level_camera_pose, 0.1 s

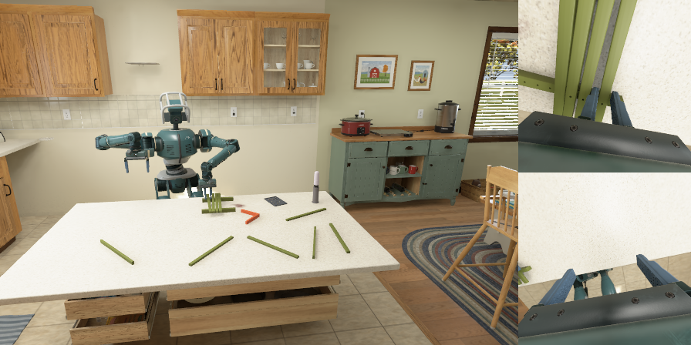R -749 558 1911, 0 100 -1, -99 0 -15, 110. L -337 767 2003, 0 100 0, -98 0 -20, 23. Base. Camera 1568, 0 29 96, 100 0 0
R313639728500600499401500485110 L416692751500600500402500480023 B500500500

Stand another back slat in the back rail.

L416691751509600502402509484023
